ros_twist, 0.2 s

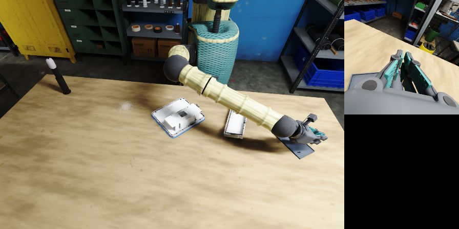R 823 291 95, -2 89 -45, 100 1 -1, 6. Base. Camera 1247 -363 750, -68 4 -73, 7 100 -1

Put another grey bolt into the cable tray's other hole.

twist: {linear: {x: -0.002, y: -0.002, z: 0.032}, angular: {x: 0.00, y: 0.00, z: 0.00}}
gripper: {position: 0.000}
cmd_vel: {linear: {x: 0.000, y: 0.000}, angular: {z: 0.00}}
